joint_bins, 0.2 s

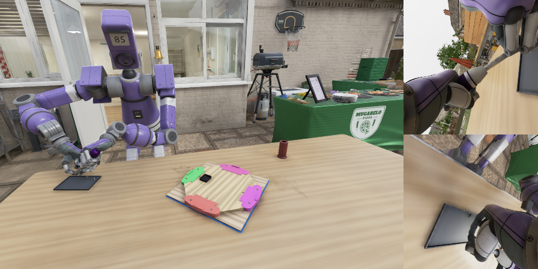R joints 76 76 -66 122 83 -41 -111, 464 -219 42, 77 12 -62, -50 72 -49, 0, tips 18 39 106, 20 51 107, 6 44 66, -10 42 59. L joints 55 0 -52 105 -26 -58 1, 555 -113 98, 74 14 -66, -52 74 -43, 0, tips 35 -64 102, 20 -37 69, 6 -36 68, -9 -32 62. Torso joints 357. Base. Camera 1214 188 464, -92 17 -36, 19 98 -3

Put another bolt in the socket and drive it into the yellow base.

137 122 129 105 183 103 79 0 128 128 128 128 128 128 128 128 128 128 128 128 126 140 127 127 125 167 136 0 128 128 128 128 128 128 128 128 128 128 128 128 127 128 128 128
